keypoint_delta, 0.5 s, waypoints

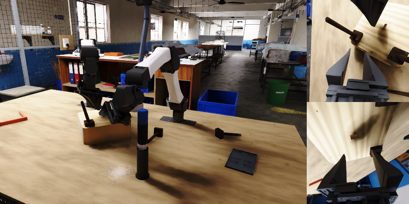R -264 328 945, -10 96 -27, 52 -18 -84, 74. L -197 314 828, -68 69 24, 63 38 68, 40. Camera 1220, 0 30 95, 100 -2 0

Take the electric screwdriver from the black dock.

R500500500500500500500500500 L523485515514530448493495463
